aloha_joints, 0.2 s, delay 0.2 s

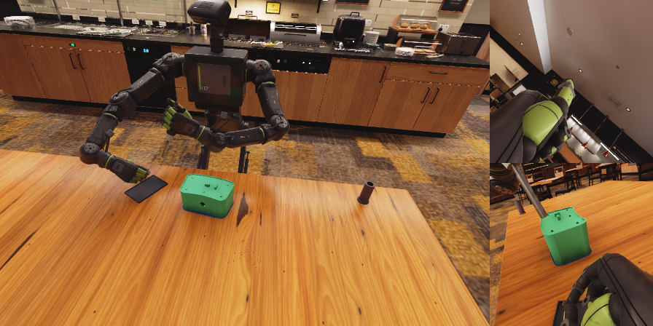R joints 65 32 -74 37 139 -84 -44, 527 -187 70, -57 52 -63, 62 78 8, 0, tips 18 38 106, 19 51 107, 7 44 71, -10 41 62, -21 40 57. L joints 58 22 -66 82 10 41 137, 470 -85 347, -55 -79 28, -80 39 -46, 0, tips 55 -100 78, 22 -39 74, 5 -35 72, -11 -34 72, -29 -46 78. Torso joints 370. Base. Camera 1303 288 748, -80 -8 -59, -13 99 5
[1.017, 0.388, -1.152, 1.427, 0.180, 0.724, 2.396, 0.00, 0.055, -0.100, 0.078, 0.022, -0.039, 0.074, 0.005, -0.035, 0.072, -0.011, -0.034, 0.072, -0.029, -0.046, 0.078, 1.142, 0.566, -1.295, 0.646, 2.424, -1.472, -0.773, 0.00, 0.018, 0.038, 0.106, 0.019, 0.051, 0.107, 0.007, 0.044, 0.071, -0.010, 0.041, 0.062, -0.021, 0.040, 0.057, 0.370, 0.000, 0.000, 0.000]

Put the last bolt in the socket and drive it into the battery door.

[0.963, 0.289, -1.124, 1.443, 0.175, 0.751, 2.301, 0.00, 0.055, -0.100, 0.078, 0.022, -0.040, 0.071, 0.005, -0.038, 0.067, -0.011, -0.035, 0.068, -0.029, -0.046, 0.076, 0.872, 0.666, -0.915, 0.819, 2.462, -1.330, -0.377, 0.00, 0.018, 0.039, 0.105, 0.019, 0.051, 0.108, 0.007, 0.043, 0.071, -0.010, 0.041, 0.062, -0.021, 0.039, 0.057, 0.370, 0.000, 0.000, 0.000]
